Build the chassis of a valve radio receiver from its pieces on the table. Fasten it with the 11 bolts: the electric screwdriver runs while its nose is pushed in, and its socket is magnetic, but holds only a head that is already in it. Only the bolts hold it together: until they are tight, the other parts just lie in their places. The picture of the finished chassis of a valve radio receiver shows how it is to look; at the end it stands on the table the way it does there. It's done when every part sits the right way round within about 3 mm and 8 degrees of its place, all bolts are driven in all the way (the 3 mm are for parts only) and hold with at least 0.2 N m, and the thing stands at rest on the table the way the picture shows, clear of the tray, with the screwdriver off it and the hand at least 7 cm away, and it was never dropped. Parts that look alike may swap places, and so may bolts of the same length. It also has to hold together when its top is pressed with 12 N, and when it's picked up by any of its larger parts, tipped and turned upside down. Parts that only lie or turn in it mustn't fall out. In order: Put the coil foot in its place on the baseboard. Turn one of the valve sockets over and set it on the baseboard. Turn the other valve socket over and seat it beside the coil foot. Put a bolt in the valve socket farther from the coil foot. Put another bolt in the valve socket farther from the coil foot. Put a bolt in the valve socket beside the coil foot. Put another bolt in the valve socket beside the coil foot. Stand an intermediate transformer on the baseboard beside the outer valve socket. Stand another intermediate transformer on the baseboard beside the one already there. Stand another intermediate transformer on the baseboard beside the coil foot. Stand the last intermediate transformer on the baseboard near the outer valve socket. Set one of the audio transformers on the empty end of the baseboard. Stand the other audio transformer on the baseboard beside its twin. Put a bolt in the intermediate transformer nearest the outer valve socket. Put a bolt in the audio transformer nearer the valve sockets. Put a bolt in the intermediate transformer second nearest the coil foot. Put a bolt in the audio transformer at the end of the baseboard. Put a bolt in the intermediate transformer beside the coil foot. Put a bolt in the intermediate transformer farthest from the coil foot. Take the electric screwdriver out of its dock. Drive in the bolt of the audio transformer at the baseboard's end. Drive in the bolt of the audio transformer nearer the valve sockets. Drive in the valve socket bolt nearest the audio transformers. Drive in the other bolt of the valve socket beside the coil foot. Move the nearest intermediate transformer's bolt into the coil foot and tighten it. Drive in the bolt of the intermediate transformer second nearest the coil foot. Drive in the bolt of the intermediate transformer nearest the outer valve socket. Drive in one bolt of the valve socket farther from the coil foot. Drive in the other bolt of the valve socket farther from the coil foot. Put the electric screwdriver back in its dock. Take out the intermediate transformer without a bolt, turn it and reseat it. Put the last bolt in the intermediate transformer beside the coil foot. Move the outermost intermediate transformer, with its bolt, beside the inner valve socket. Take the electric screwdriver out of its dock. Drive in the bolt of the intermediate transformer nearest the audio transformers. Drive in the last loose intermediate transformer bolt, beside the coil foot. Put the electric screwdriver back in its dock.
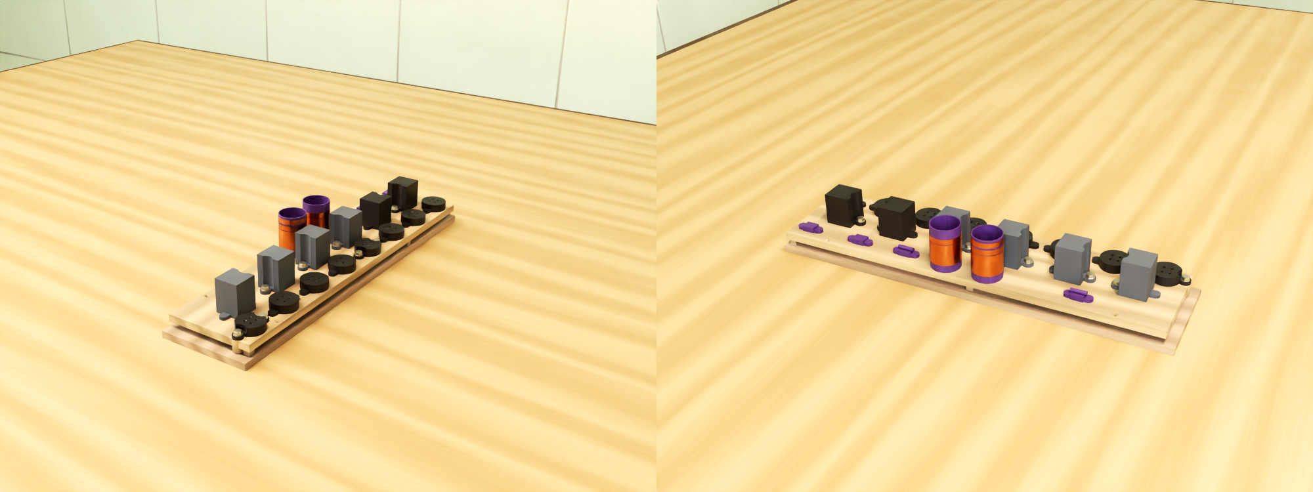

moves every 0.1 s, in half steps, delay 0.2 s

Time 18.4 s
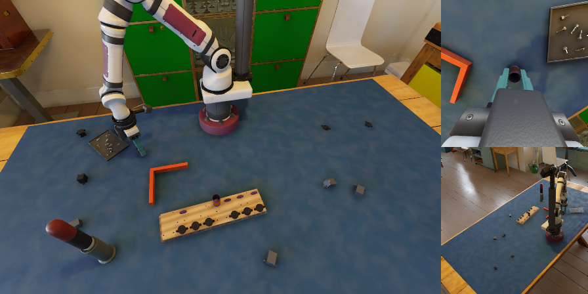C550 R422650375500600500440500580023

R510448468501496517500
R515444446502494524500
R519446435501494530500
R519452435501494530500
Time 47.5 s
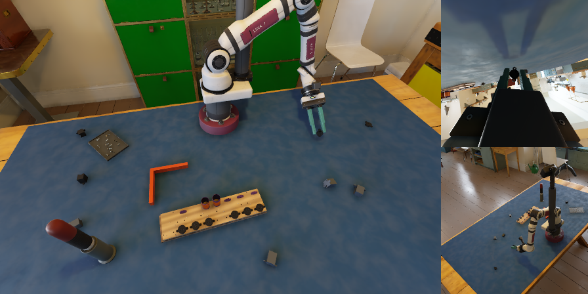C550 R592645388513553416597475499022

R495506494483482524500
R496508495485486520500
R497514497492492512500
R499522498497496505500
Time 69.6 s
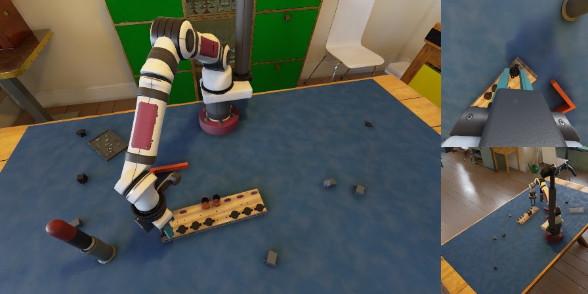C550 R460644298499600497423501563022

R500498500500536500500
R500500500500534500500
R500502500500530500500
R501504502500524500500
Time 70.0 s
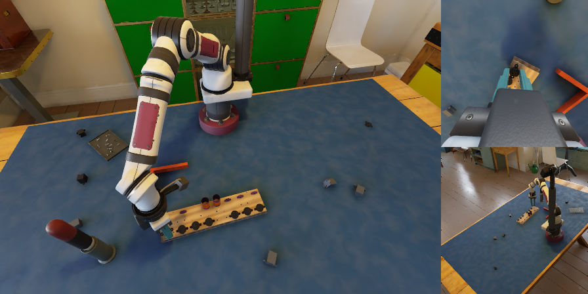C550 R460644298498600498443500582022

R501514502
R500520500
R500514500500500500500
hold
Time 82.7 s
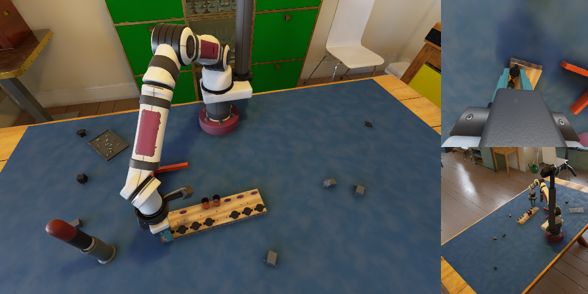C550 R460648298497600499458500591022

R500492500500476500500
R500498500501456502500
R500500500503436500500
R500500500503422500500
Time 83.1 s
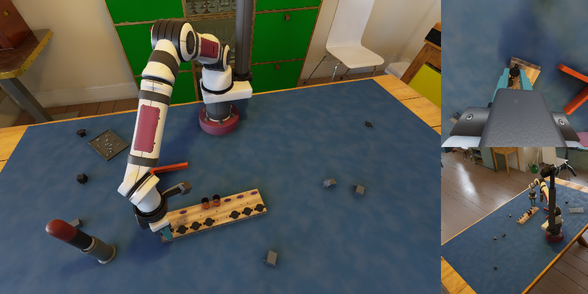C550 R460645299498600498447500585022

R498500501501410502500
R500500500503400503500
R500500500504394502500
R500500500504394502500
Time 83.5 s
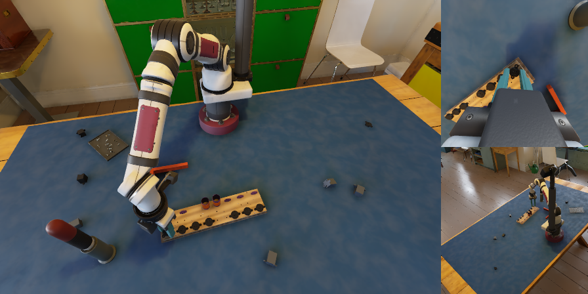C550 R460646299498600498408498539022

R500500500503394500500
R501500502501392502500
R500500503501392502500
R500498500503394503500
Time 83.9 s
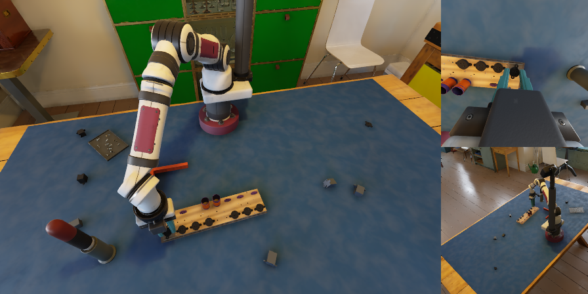C550 R461646299498600499408498461022

R499500498504394502500
R499500498504394502500
R500500500503398500500
R500500500501408502500
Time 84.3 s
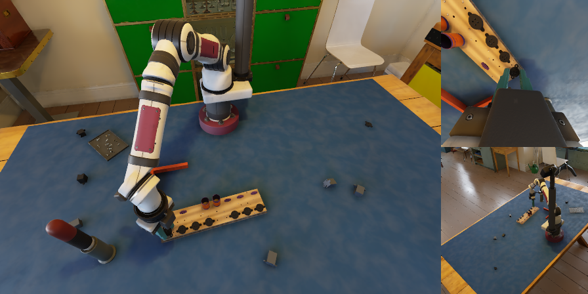C550 R460646299497600499463498407022

R500500500501424502500
R500500500500440500500
R500500500500458500500
R500500500502474499500
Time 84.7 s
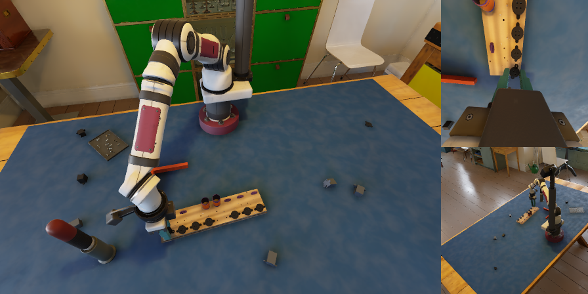C550 R460646300497600499526500403022

R499502498505490493500
R497504497505498491500
R499506498502500493500
R499506498
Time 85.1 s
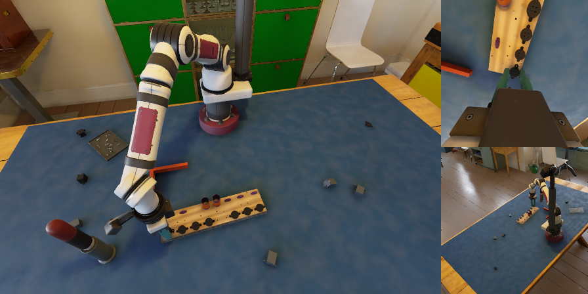C550 R460646299501600501542501409022

hold
hold
hold
hold
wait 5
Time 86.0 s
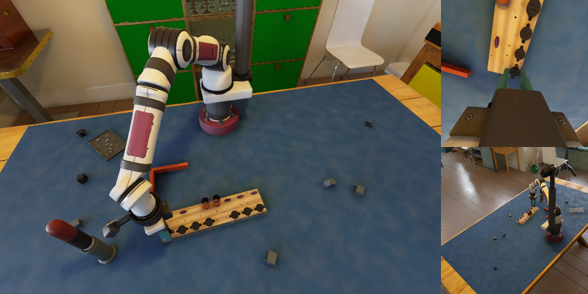C550 R460647299502600501541500409022

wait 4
R502502499
hold
R502504499
R500504500
R500506500
R500506500
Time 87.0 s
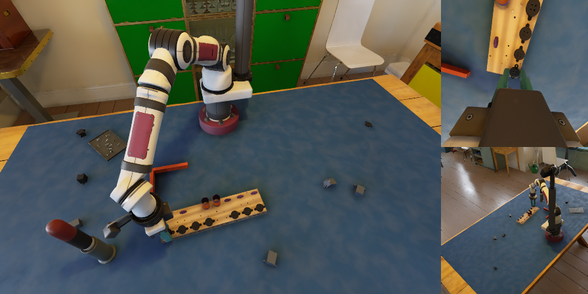C550 R460647299502600501541500409022

R502506499
R502504499
R500504500
hold
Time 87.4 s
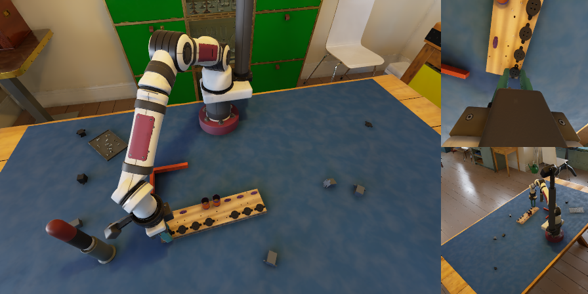C550 R460648299502600501541500409022

hold
hold
hold
hold
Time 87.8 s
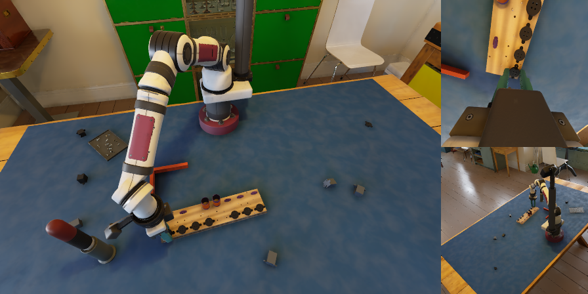C550 R460649299502600501541500409022

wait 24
R502500499500500500510
hold
hold
hold
R500498500
R501490502
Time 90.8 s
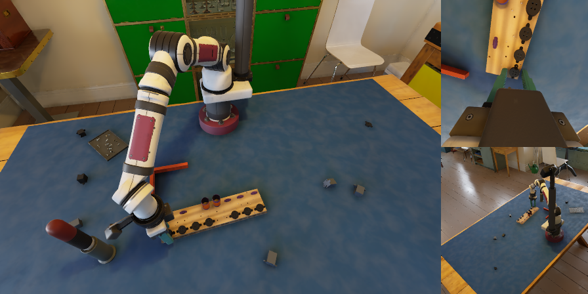C550 R460649299502600501541500409032

R501480502
R500476500
R498476501
R498484501
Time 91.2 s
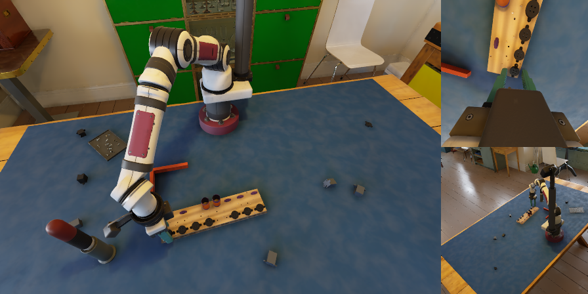C550 R460646299502600501541500409032

hold
R500498500
hold
hold
hold
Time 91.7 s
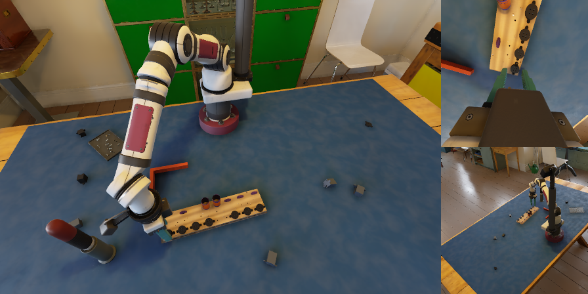C550 R460643299502600501541500409032

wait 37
R506498498500500500516
R525492490500504500500
R549484481499508498500
R574484473500510497500
R594488466500512497500
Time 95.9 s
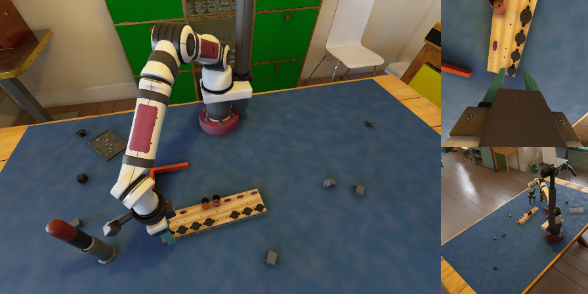C550 R464642298502600501540500408047

R604492469500514497500
R609494475499514496500
R610494479499514496500
R608494483499514496500
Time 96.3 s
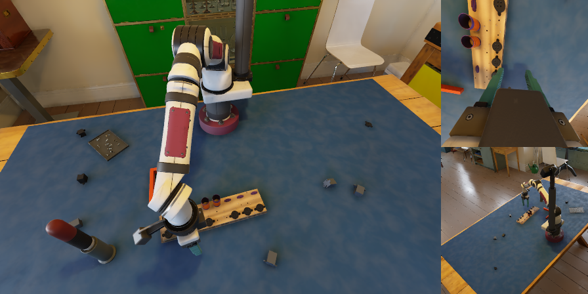C550 R484639291504600501531500405048

R606494490499514496500
R607496495499514496500
R608496499499514496500
R609496503499512496500
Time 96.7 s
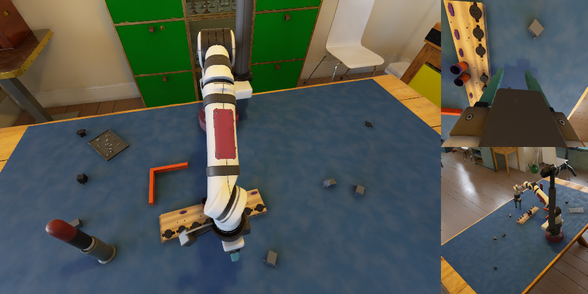C550 R507638288506600500521499402048

R609494509499512496500
R607492513499514496500
R606496516499514496500
R606500522501512494500
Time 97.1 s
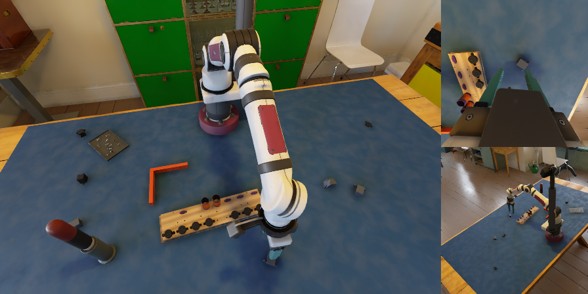C550 R531637289507600499511498401048

R603500527501512494500
R601498531500514497500
R602496535500514497500
R601496538499512496500
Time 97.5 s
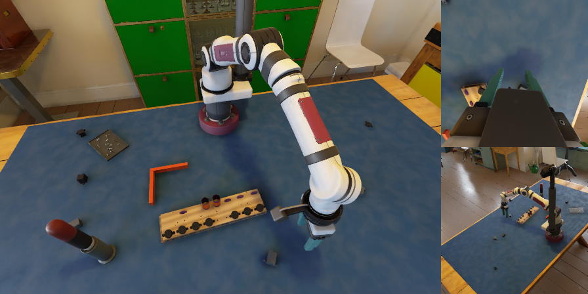C550 R553636294509600498501498400048

R598500544501512494500
R595500549501512494500
R591500554500512497500
R591500557500512497500
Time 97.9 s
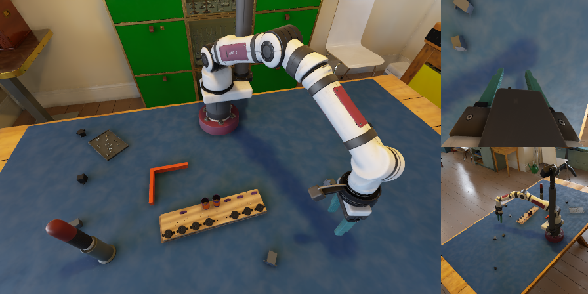C550 R575636303511599497491498400048

R586500561499512496500
R583500563501512494500
R583500566502512496500
R582500568500512497500
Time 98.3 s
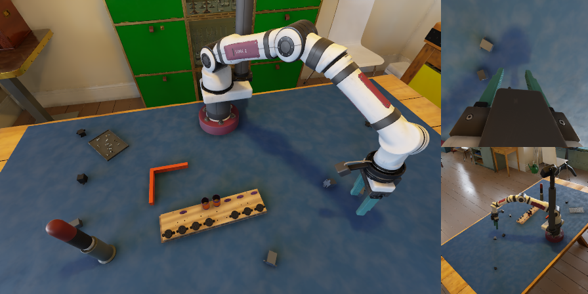C550 R596636317513599495481497402048

R577504571500512497500
R575504575502512496500
R572504578501512494500
R569502581499512496500
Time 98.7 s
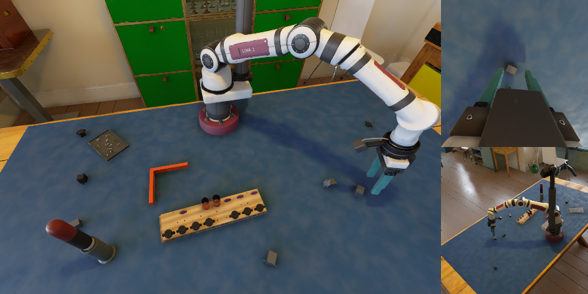C550 R613636333513599494472498404048

R567502585500512497500
R564502587500512497500
R559502591502510496500
R554502593502510496500
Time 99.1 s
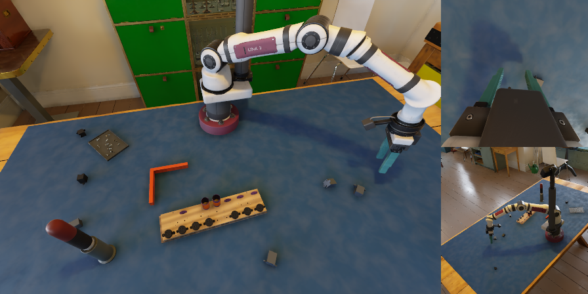C550 R626637348514599492464498407048

R549506594500512497500
R546510594500512497500
R544510594502512496500
R542508595502510496500
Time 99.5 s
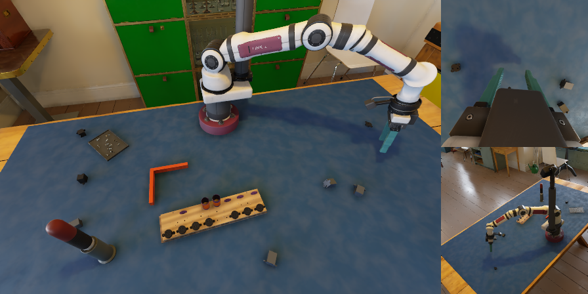C550 R638638369515598490456498410048

R540510599500510497500
R536516600500510497500
R530520600502510496500
R525524591502510496500
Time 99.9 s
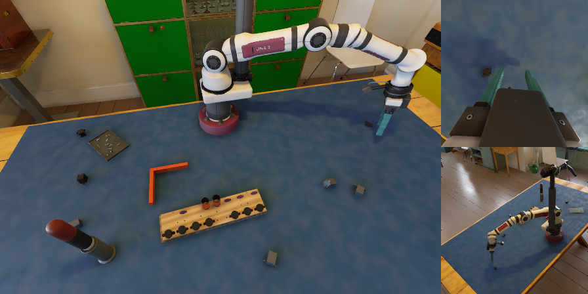C550 R647641392516598488447499415048

R515530563500508497500
R508534532
R505522512
hold
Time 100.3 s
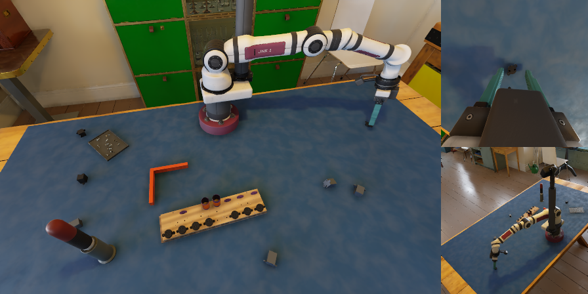C550 R651647406517598487442499418048

hold
hold
hold
hold
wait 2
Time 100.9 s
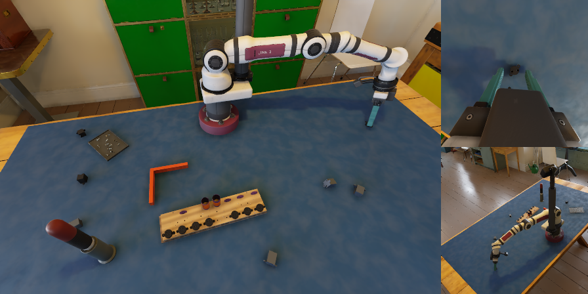C550 R651648407517598488443500418048

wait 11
R500500500500500500497
R500500500496504495500
R500498500490510490500
R500496500483516486497
R500496503479518481500
R498498501478518479497
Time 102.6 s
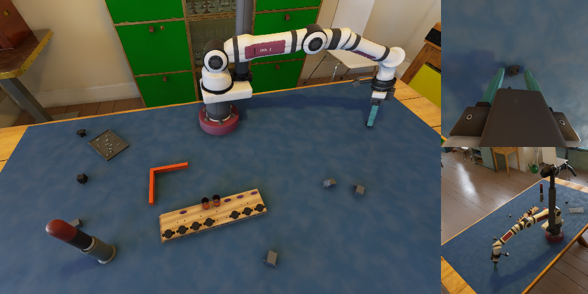C550 R651647406521596482439499421042

R498498501478518479500
R500496503479520481497
R500496503479520481500
R498498501476520481500
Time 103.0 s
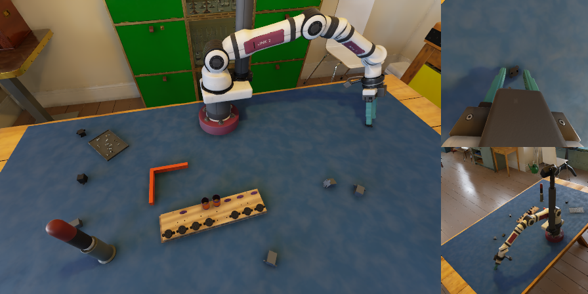C550 R651647407531588463428497431036

R498498501476520481500
R498498501478520479500
R498500501478518479500
R499506498484514484500
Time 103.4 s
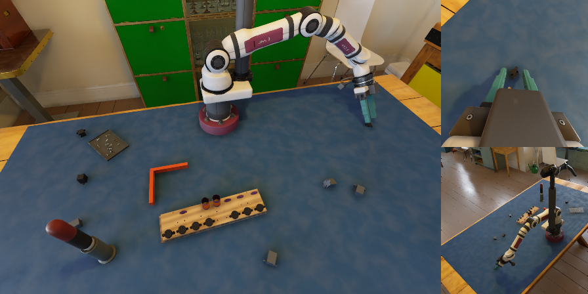C550 R651646407536577447419497441036

R500508497490510490500
R500508497493504495500
hold
hold
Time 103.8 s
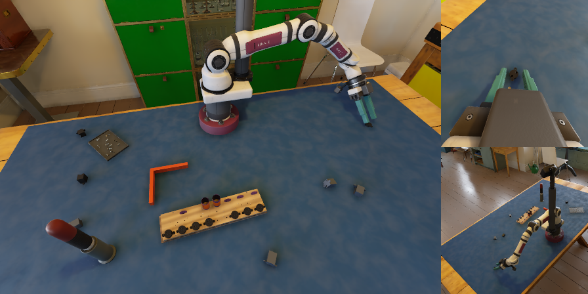C550 R651647407538565434413500450036

hold
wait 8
R502508496
R505522491
R505524491500500500497
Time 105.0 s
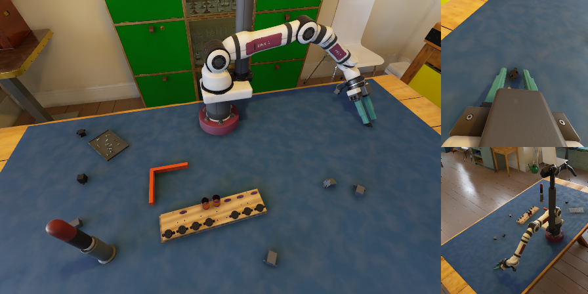C550 R651647407538564434413500450036

R503512495500500500508
hold
R500500500500500500508
hold
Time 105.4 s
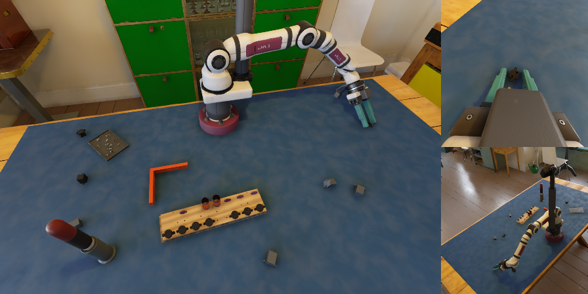C550 R652651405538564433413500450035

hold
R500500500500500500497
R500500500500500500496
hold
R500500500500500500497
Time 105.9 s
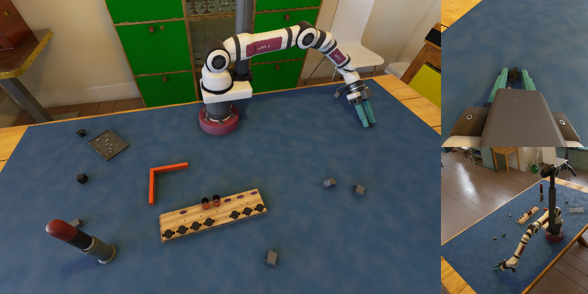C550 R652651405538564433413500450030

hold
R500500500500500500497
hold
R500500500500500500497
